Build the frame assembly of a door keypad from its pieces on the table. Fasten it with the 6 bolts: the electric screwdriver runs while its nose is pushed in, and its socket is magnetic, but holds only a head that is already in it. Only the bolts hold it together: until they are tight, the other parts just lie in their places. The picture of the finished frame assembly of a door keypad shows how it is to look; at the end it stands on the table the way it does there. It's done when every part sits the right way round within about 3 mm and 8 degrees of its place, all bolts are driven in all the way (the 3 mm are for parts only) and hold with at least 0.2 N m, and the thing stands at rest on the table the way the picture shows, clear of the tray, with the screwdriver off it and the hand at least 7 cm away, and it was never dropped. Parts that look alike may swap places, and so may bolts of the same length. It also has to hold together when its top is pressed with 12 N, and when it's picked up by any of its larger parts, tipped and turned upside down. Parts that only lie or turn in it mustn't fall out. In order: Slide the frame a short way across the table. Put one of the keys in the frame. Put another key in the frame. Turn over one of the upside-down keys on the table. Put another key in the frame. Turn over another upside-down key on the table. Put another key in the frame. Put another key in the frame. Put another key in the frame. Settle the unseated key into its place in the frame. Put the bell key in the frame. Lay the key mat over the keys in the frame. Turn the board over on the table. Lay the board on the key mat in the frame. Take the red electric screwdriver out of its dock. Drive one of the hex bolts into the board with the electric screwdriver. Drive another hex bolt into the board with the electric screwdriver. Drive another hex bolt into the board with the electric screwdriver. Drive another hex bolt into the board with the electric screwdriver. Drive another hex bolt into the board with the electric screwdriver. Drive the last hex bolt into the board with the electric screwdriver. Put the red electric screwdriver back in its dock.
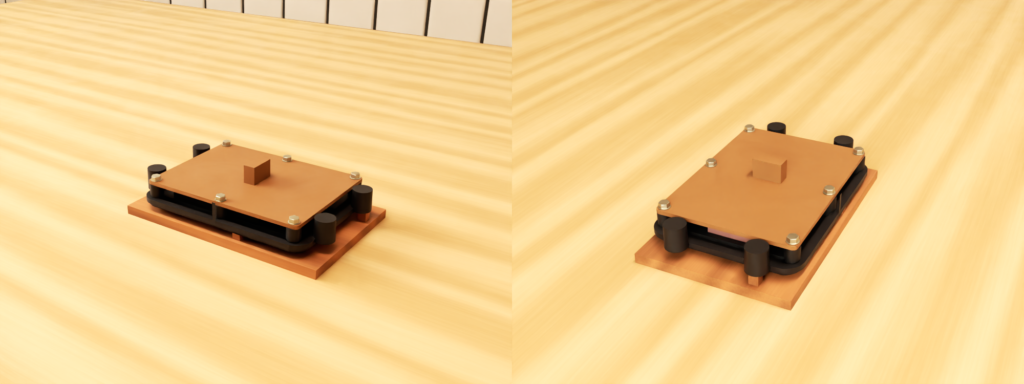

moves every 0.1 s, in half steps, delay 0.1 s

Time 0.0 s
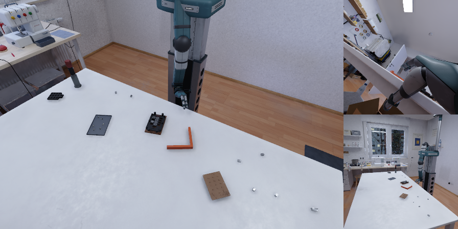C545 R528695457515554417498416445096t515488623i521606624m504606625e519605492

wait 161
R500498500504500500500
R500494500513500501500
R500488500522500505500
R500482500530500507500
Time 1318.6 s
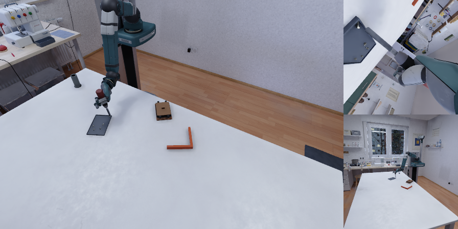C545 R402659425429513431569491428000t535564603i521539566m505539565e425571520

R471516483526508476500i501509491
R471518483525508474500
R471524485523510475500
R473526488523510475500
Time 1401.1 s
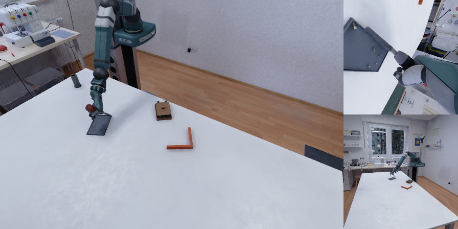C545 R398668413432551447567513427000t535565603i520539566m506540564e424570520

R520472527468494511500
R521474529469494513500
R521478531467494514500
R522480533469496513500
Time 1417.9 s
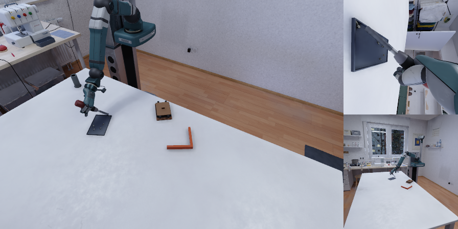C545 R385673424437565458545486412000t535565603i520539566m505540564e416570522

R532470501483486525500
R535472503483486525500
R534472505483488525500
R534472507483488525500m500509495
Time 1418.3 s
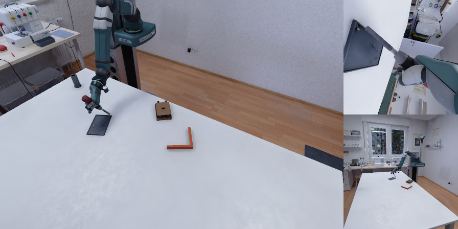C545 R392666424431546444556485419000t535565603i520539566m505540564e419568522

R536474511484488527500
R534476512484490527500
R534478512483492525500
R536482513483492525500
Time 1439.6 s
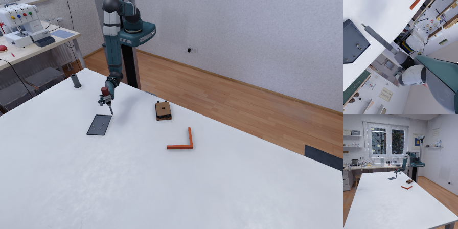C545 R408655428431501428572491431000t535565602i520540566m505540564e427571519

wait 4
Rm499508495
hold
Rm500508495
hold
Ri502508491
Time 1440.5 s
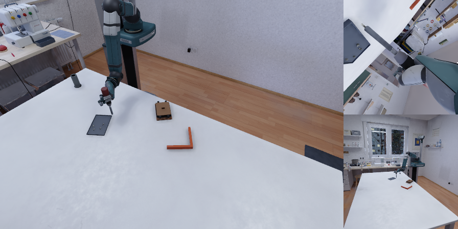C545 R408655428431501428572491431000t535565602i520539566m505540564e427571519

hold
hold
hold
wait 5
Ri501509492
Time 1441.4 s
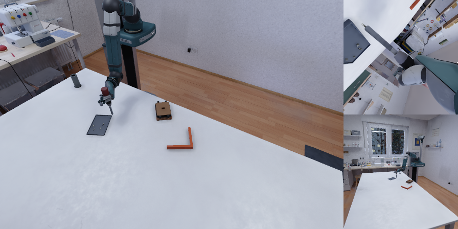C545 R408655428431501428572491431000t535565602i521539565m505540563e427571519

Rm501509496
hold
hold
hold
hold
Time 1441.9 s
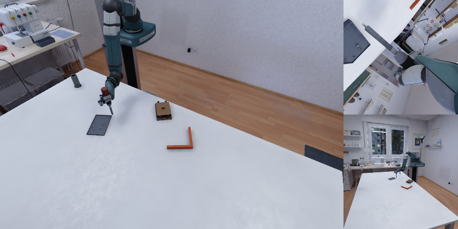C545 R408655428431501428572491431000t535565602i520540566m506540564e427571519

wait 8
Rm500508496
hold
hold
hold
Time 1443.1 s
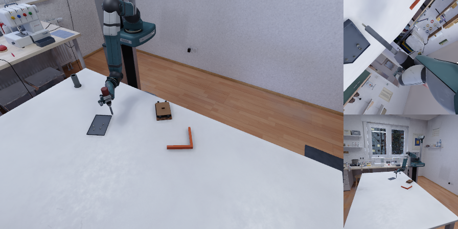C545 R408655428431501428572491431000t535565602i520539566m506540564e427571519

R504492501
R511480502500498500500
R529476505500496500500i501508491
R552482509502492499500
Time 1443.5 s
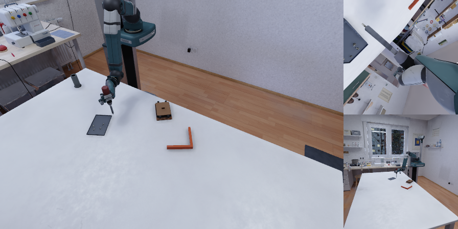C545 R410652428432500427573491432000t535565602i520539566m506540564e428570520

R571490516502488499500
R587490518500486500500m500508496
R592492521499484498500
R591492523499484498500
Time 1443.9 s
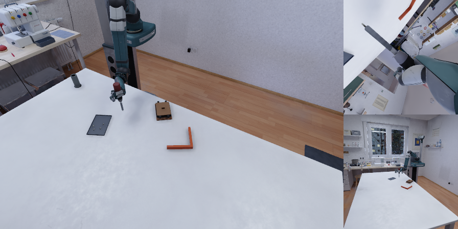C545 R427650431439501421579492439000t535565602i520539565m505540564e435565521

R589492524500484500500
R590494526500484500500
R589494530500484500500
R587492537500484500500
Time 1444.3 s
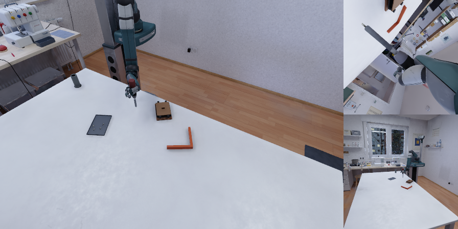C545 R447649437449500414586491449000t535565602i520539565m505540564e444563523

R587490542500484500500
R587490544499482498500
R585490544499482498500
R582490546500482500500
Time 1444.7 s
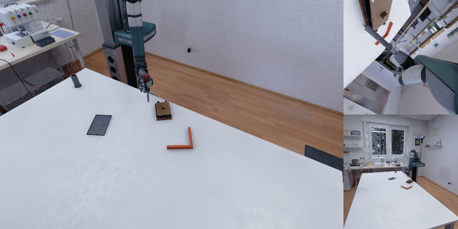C545 R466647446461500408592491461000t535565602i520539565m505540564e453560526

R578490547500484500500
R571492547500484500500
R559494543500486500500
R545496533500490500500
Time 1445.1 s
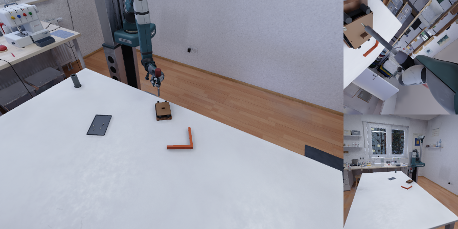C545 R482645456472500404596491472000t535565602i520539565m505540564e462557530

R529496522502492499500
R514498510
hold
hold
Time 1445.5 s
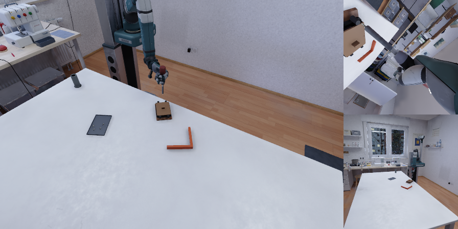C545 R487645459476500403597491477000t535565602i520539565m505540564e465556532

hold
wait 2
Ri501509492
hold
hold
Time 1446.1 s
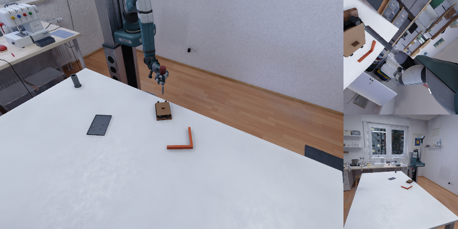C545 R487645459476500403597491477000t535565602i520539565m505540564e465556532

hold
hold
hold
hold
Rm500508495
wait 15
Rm501508496
hold
hold
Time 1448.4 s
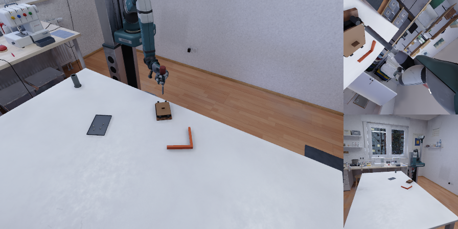C545 R487645459476500403597491477000t535565602i520540565m506540564e465556532

hold
hold
hold
Rm500508496
Ri502508491
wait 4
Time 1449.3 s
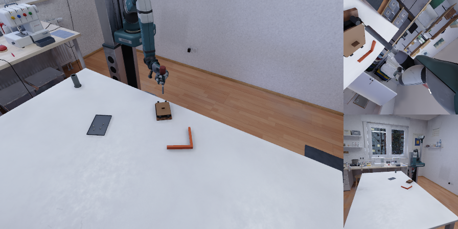C545 R487645459476500403597491477000t535565602i521539565m506540564e465556532

R500498500i501508491
R506498485
R511500464
R516500450
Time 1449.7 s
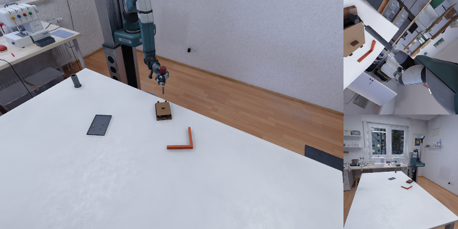C545 R488645457476500403597491476000t535565602i521539565m506540564e465557532

R521502444502500499500
R521502444
R520502447500500500500m499508496
R520502447i500509491
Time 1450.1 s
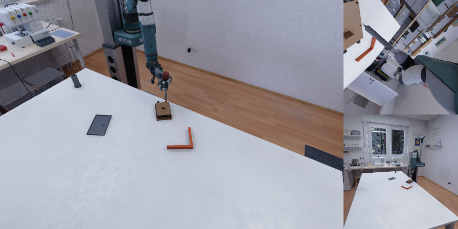C545 R492646445476500403597491476000t535565602i521539565m506540564e465560530

R521502446502500499500
R521500446
R522500448m501508496
R520502453502500499500
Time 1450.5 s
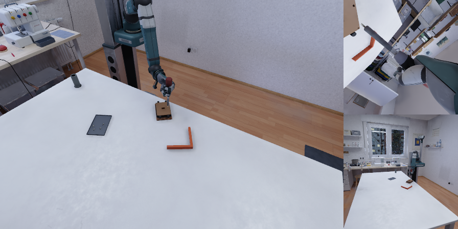C545 R496646432475499403596491475000t535565602i519539565m505540564e466565527

R517508458
R514514472i502508492
R507520489
R504516499
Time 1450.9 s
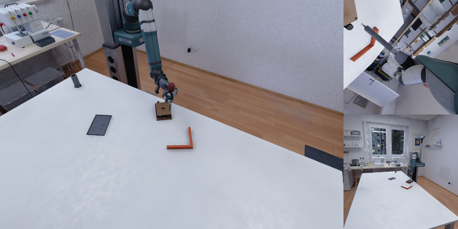C545 R499649424475499403596491475000t535565602i520539565m505540564e467571524

hold
hold
hold
hold
hold
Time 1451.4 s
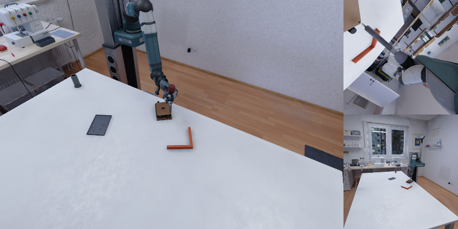C545 R499651424475499403596491475000t535565602i520539565m505540564e467573524

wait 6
Ri501509492
Rm501508495
hold
hold
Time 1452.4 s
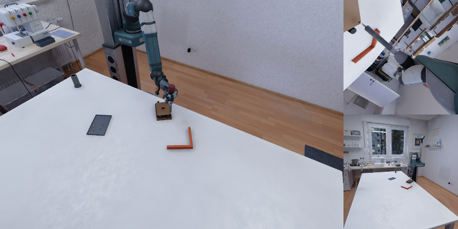C545 R499651425475500403596491475000t535565602i520540565m505540564e467573524

hold
Rm500508496
hold
hold
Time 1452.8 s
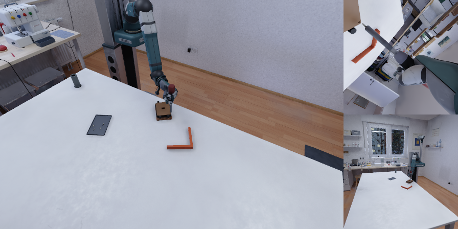C545 R499651425475500403596491475000t535565602i520540565m506540563e467573524

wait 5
Rm500508496
hold
hold
hold
hold
R498500501
R498502501
R497504499
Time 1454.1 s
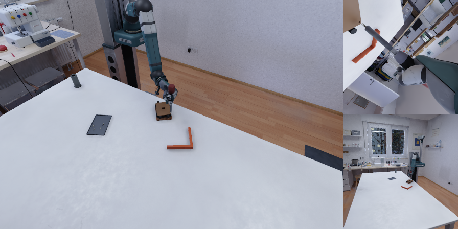C545 R499651425475500403596491475000t535565602i520540565m506540564e467573524

hold
R499502498
R502502499i502508491
hold
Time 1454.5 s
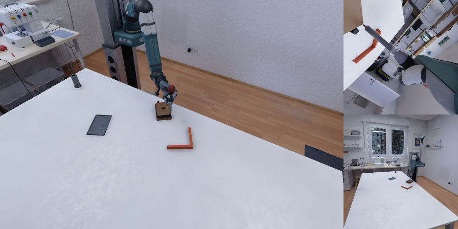C545 R499652424475500403596491475000t535565602i520540565m506540564e467574523

R501500502
R499498504
R498498505
R497500503
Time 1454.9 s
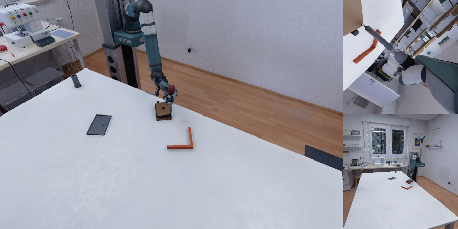C545 R499652425475500403596491475000t535565602i521539565m506540563e467574524

R496500501
hold
R497500499
hold
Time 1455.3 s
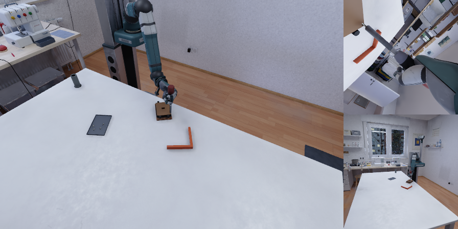C545 R499652425475500403596491475000t535565602i521539565m506540563e467574524

R499500498i501509492
hold
R501500497
hold
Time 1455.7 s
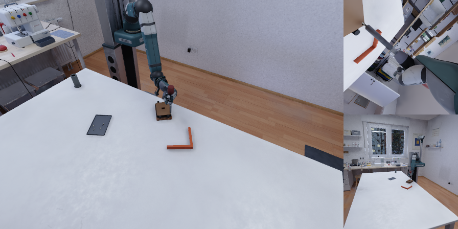C545 R498652424475500403596491475000t535565602i521540565m506540564e467574523

R504500499i501508492
R503500501m499508496
R501500504
hold
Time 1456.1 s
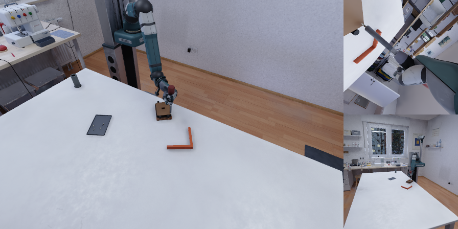C545 R499652424475500403596491475000t535565602i520540565m505540564e467574523

R499500503500500500500
Rm501508496
R496502501
hold
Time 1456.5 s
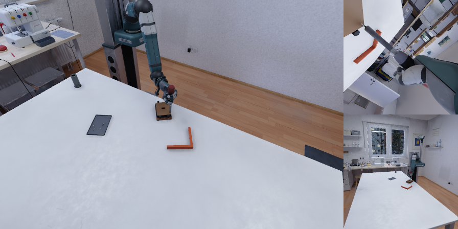C545 R499652425475500403596491475000t535565602i520540565m505540564e467574524

hold
R501502497
Ri500508491
hold
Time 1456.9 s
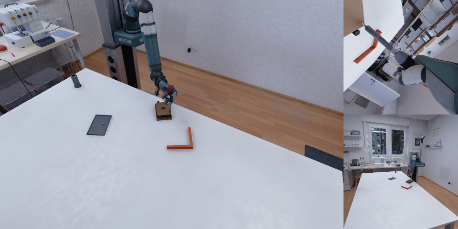C545 R498652424475500403596491475000t535565602i520540565m505540564e467574523

R502502499
hold
R504502499
R503502501i502508492
hold
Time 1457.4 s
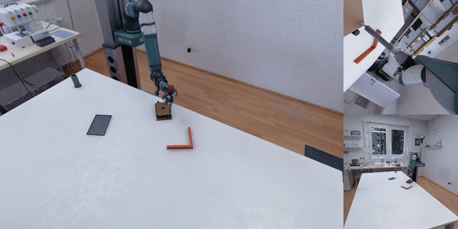C545 R499652424475501403596491475000t535565602i520540565m505540564e467574523

R501500502m501508495
hold
hold
hold
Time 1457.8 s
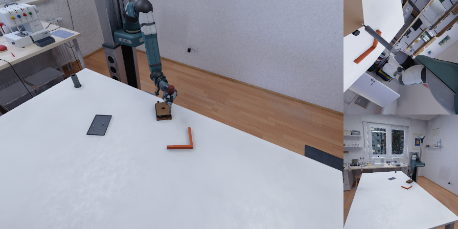C545 R499652424475500403596491475000t535565602i520539565m506540563e467574523

R500502500
R500504500
Rm500508496
R500506500
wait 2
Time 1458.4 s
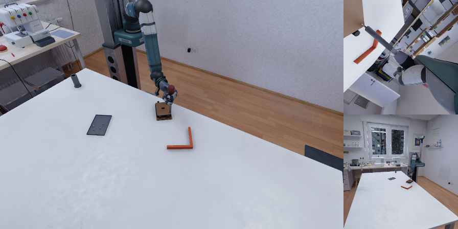C545 R499652425475500403596491475000t535565602i520539565m506540563e467574523

hold
hold
hold
hold
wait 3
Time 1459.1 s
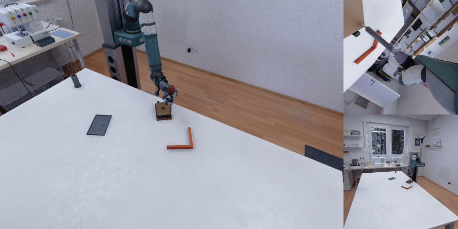C545 R499652425475501403596491475000t535565602i520539565m505540564e467574523

hold
hold
hold
hold
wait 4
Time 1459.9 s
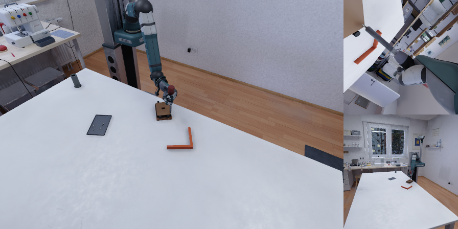C545 R499652425475501403596491475000t535565602i520539565m505540564e467574523

hold
hold
hold
hold
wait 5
